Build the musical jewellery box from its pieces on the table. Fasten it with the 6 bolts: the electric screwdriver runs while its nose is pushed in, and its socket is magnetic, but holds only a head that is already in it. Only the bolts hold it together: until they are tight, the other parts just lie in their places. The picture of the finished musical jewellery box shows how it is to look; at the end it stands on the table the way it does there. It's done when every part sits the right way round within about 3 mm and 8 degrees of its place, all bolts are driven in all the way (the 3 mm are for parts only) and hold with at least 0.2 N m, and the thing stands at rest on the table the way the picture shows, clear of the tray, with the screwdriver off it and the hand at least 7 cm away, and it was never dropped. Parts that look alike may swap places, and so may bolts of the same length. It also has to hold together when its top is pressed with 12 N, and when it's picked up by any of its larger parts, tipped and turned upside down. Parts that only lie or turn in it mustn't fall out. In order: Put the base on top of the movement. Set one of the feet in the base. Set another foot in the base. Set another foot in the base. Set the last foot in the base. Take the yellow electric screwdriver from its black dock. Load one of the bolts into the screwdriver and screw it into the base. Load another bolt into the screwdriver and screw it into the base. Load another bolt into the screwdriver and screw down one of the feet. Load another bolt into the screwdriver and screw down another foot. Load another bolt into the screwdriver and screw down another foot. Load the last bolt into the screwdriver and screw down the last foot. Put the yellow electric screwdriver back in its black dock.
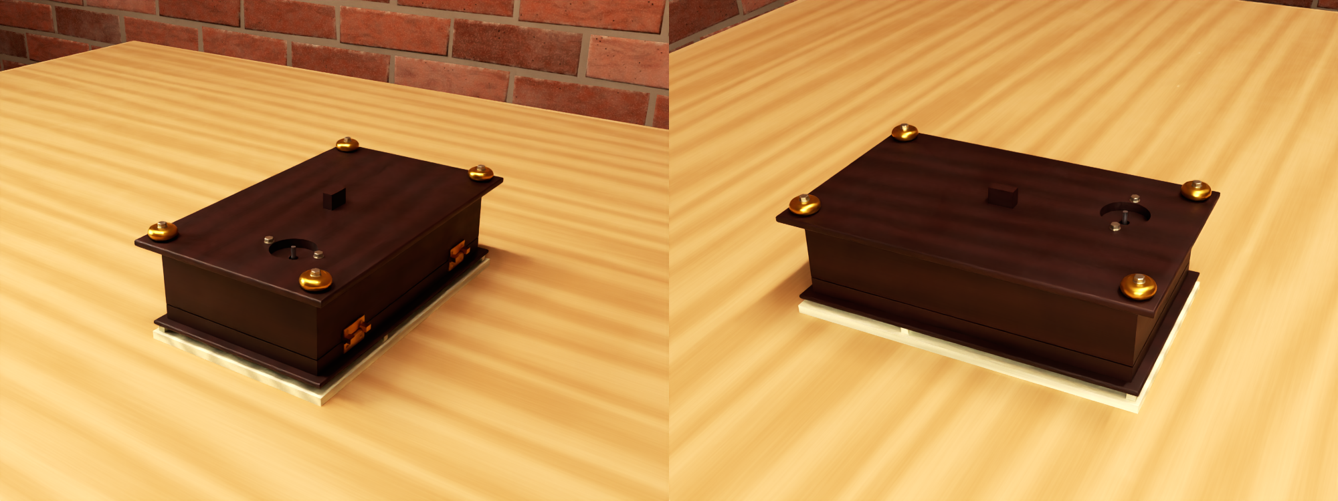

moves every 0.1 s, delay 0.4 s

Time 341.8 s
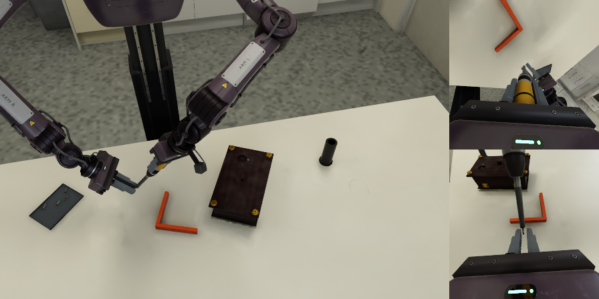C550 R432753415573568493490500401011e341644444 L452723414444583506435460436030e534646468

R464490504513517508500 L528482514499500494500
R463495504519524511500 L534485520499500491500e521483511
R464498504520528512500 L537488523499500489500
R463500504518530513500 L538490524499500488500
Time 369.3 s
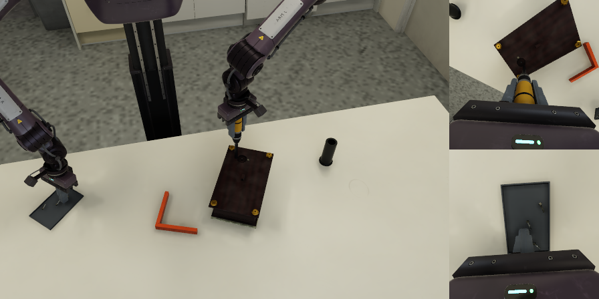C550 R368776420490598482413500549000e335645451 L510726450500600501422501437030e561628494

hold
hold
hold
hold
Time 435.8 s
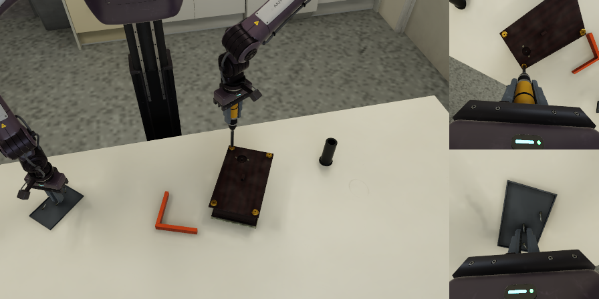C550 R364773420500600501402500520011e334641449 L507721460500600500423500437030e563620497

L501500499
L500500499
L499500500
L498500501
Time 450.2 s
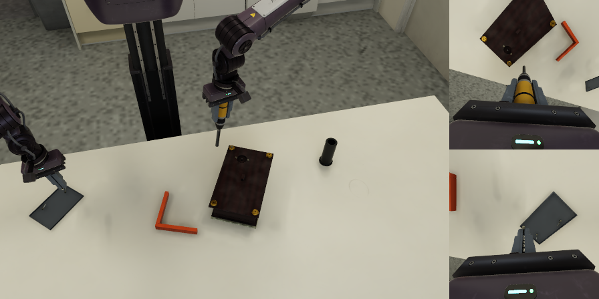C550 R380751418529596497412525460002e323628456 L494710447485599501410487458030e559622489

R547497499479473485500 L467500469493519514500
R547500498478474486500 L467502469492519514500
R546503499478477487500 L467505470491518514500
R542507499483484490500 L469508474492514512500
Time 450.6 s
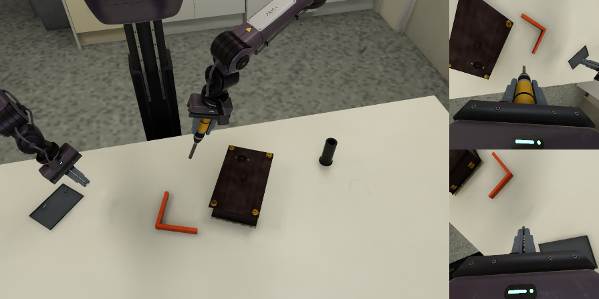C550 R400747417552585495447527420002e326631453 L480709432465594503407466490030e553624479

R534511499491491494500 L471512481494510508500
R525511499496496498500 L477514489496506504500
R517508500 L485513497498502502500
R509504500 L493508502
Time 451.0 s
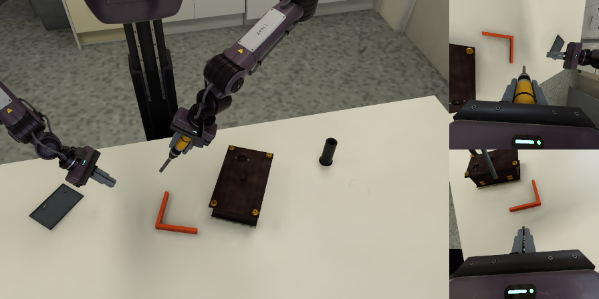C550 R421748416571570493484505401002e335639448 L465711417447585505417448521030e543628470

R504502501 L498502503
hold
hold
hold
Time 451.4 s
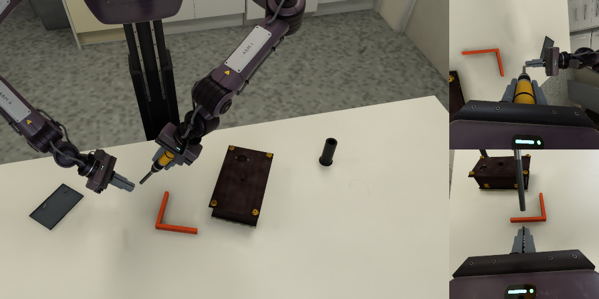C550 R431752415574567493490500400002e341644445 L456717412443582505423444529030e537632466

hold
R500499501
hold
hold
hold
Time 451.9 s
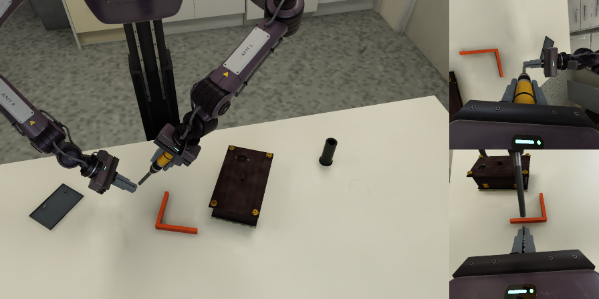C550 R432753415573568493490500401002e341644445 L455718413443582505422444529030e537632466

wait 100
L499502502
L496505503
L495506503
L496505502
L497504502
R500498501 L497503503
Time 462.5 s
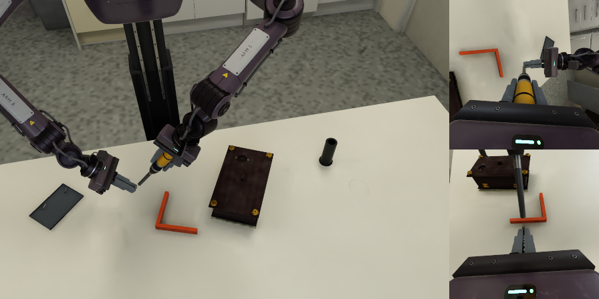C550 R432753415573568493490500401002e341644445 L454719413443582505422444529030e537633466

L498502502
L499502502
hold
L500500501
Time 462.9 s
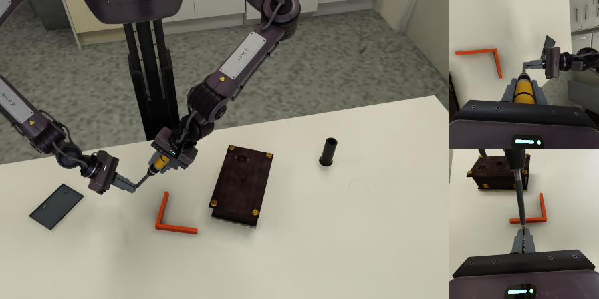C550 R431752415573568493490500401002e341644445 L452722413443582505422444529030e535635465

hold
R501499502 L500499500
L501500501
hold
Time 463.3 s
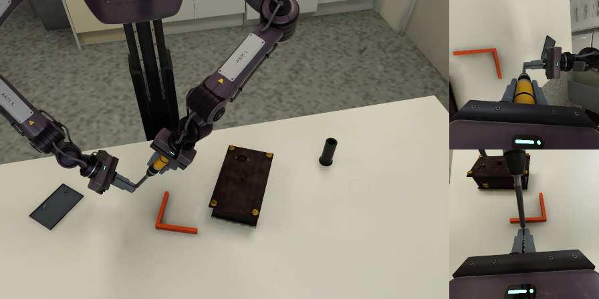C550 R431752415573568493490500401002e341644445 L452722413443582505422444529030e535635465

L501500503
L501499504
L500498503
L498498502
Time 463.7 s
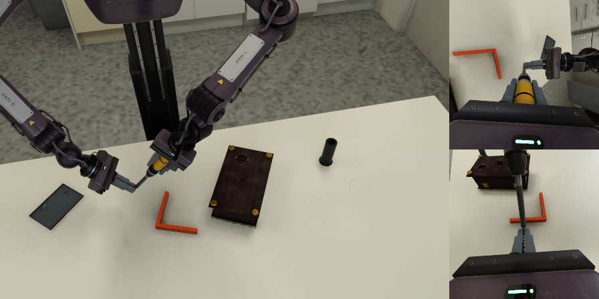C550 R431753415573568493490500401002e341644445 L452723413442582505423444529030e534635465

L498498500
L499499499
L500500500
R501499501500500499500 L501500502500499500500
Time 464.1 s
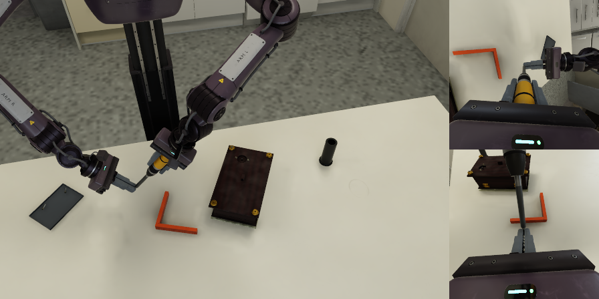C550 R431753416573568493490500401002e341644445 L452723414443582504422444529030e535635465

L501500502502496500500
L501500502505491500500
L500500502512482499500
L500500502518474498500
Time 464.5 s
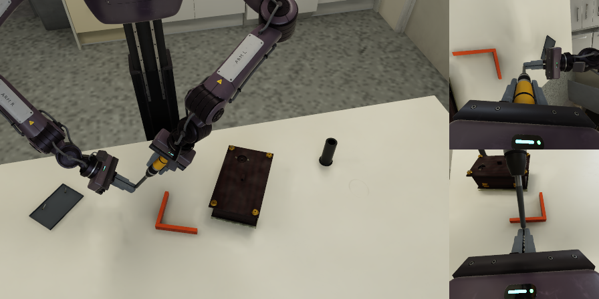C550 R431753415573567493490500401002e341644445 L452723413443582505422444529030e534635465

L500500502520471498500
L500500501520470498500
L500500502521470498500
R500499502 L500499502521471498500
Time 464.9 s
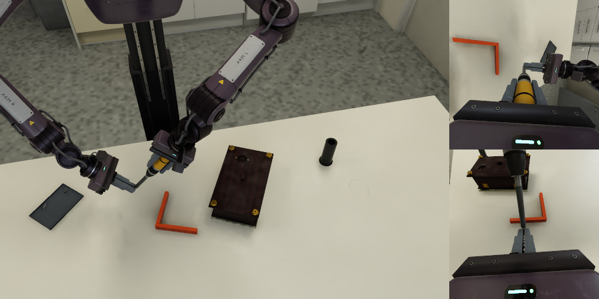C550 R431753415573567493490500401002e341644445 L452723414443582505418443497030e534638466

L500499502519474498500
L500499501515479498500
L500499501505493499500
L500499502495506500500
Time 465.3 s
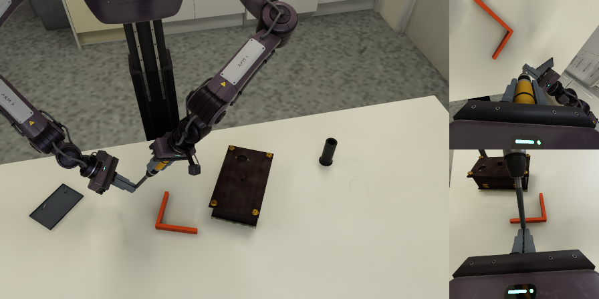C550 R431753415574567493490500401001e341644445 L452723414443582505430455444030e534643468

L501499502494508501500e500494496
L501499502497505501500
hold
hold
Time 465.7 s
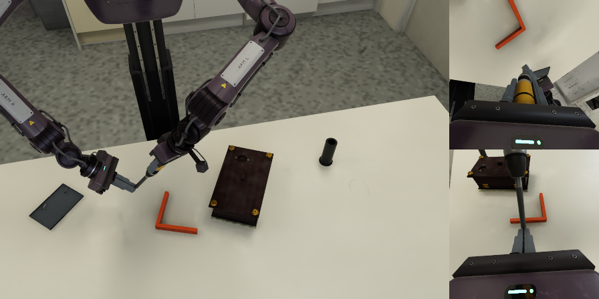C550 R431753415574567493490500401002e341644445 L451723414444583505438462432030e533644468

hold
hold
hold
hold
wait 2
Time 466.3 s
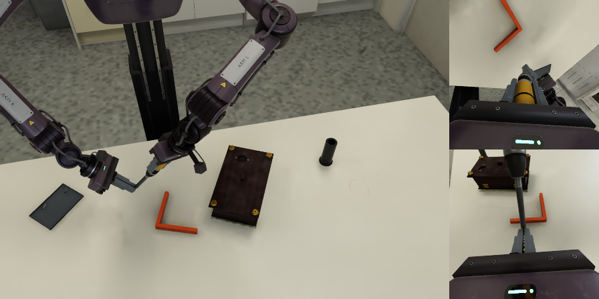C550 R431753415574567493490500401002e341644445 L452723414443582505435459436030e534643467

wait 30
R501499501500500500514
R501499501500500500509
hold
hold
hold
hold
R498499502 L502496501
R493495502 L506490500
R487490503500501501500e492489500 L514485500499500499500
R479487505503502502500 L525481500499500498500
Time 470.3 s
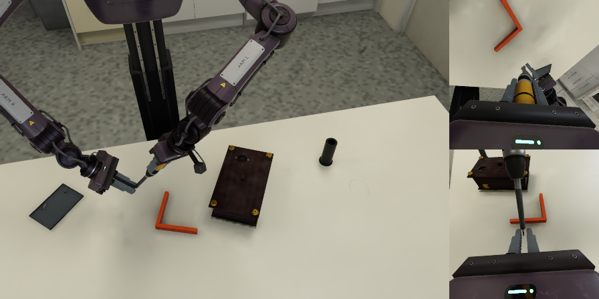C550 R432752415574567493490500401011e341644445 L451723414443582505435460436030e533643467

R472487506509504503500 L535479501500500497500
R467491509518509506500 L543481502500500494500
R465495510525514510500 L547485504499500492500
R464497510527516512500 L550488507499500491500
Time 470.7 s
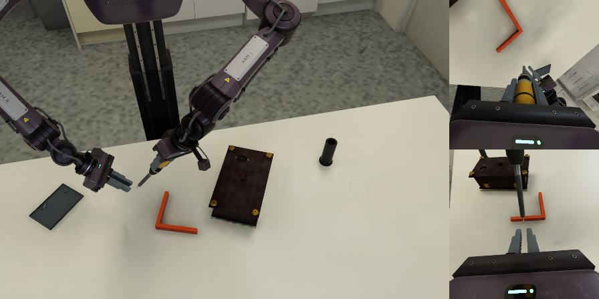C550 R425749416573568493488502401011e336639446 L458718413445583505434460436030e538640469

R465499511526517513500 L551490510499500490500
R465501511525518515500 L550490513499500490500
R464501511525519516500 L550491517499500490500e517482516
R463501511523519517500 L549492520499500489500e517477517
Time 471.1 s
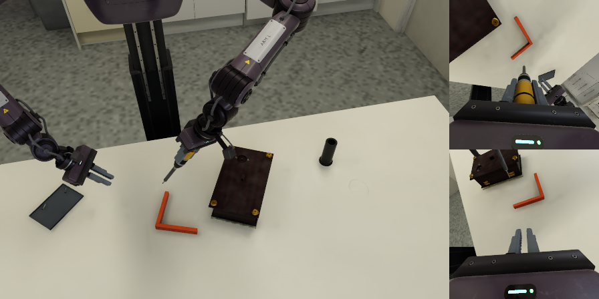C550 R410746420563578505468532411011e330632450 L478711415455589504430467436030e547632474

R464503511521520519500 L547493522499500489500e516478519
R464505511520520520500 L545494525499500490500e515480521
R465508510519520520500 L544494527499500490500
R467511511518520521500 L542496531500500490500
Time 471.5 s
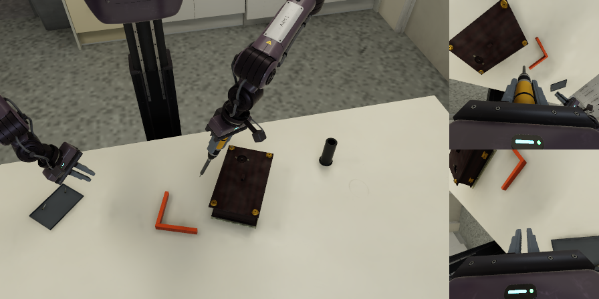C550 R394747424547586520436548441011e329629450 L500707421470595502426478437030e555624483

R469515511516521523500 L540498534500501490500
R472521509514521524500 L538499535499500490500
R477526507511519523500 L534503536499500491500
R485529505508514518500 L528509534500500493500
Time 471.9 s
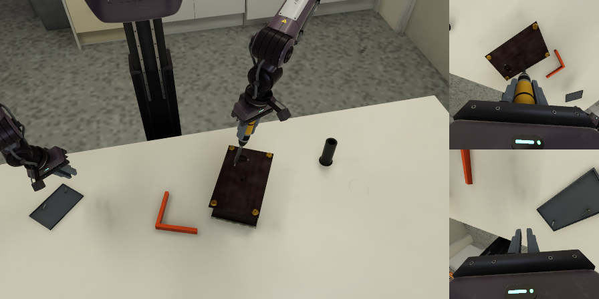C550 R378751429528590535409536479011e332630447 L520705433486599501423489437030e563617496

R492530504505509512500 L521514528500500496500
R496526502502504506500 L511518516
R499519501 L503518505
R499514500 L499514501
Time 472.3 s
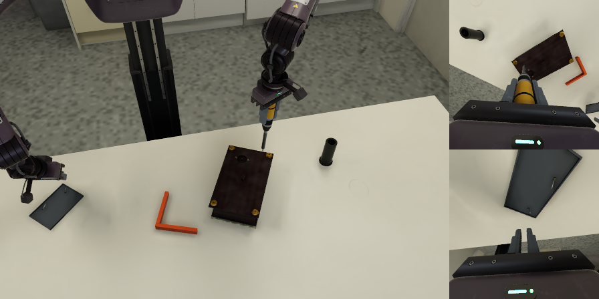C550 R368762432510589545401505511011e343639442 L535708448499600500422499437030e567616511

R499510500 L499509501
hold
R500500502 L499499501
hold
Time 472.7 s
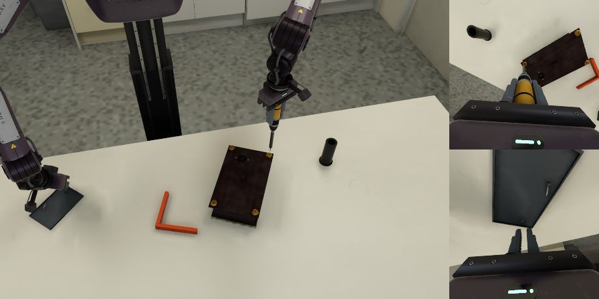C550 R367771432507588547401500515011e351647441 L538716452500600500422500437030e567618514

hold
hold
hold
hold
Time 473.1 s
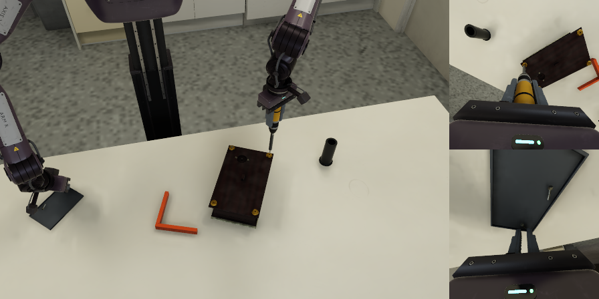C550 R367773432507588547401500514011e352648441 L538717452500600500422500437030e567618514

hold
hold
hold
hold
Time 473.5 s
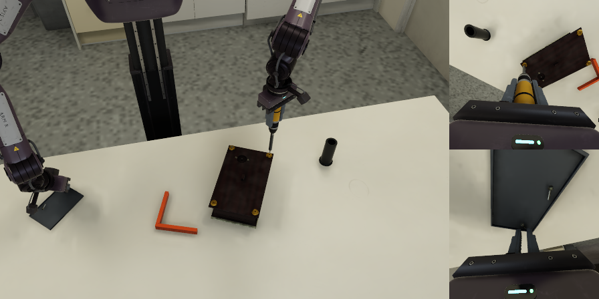C550 R367773432507588547401500514011e352648441 L538717452500600500422500437030e567618514

hold
hold
hold
hold
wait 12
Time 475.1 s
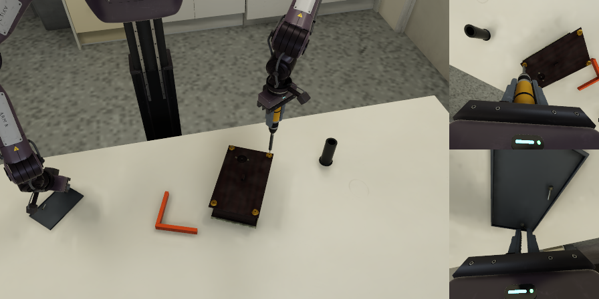C550 R367773432507588547401500514011e352648441 L538717452500600500422500437030e567618514

hold
hold
hold
hold
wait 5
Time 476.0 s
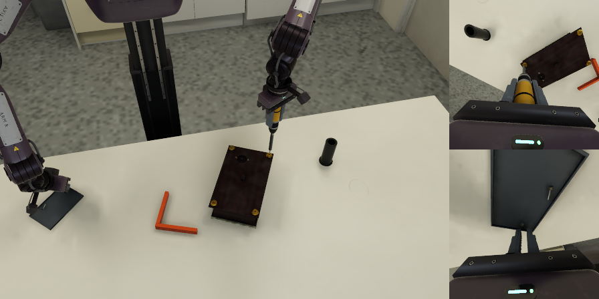C550 R367773432507588547401500514011e352648441 L538717452500600500422500437030e567618514

hold
hold
hold
hold
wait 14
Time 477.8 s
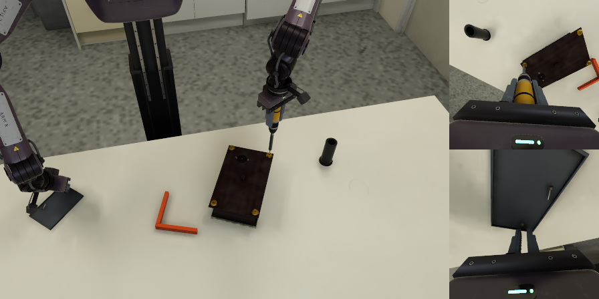C550 R367773432507588547401500514011e352648441 L538717452500600500422500437030e567618514

hold
hold
hold
hold
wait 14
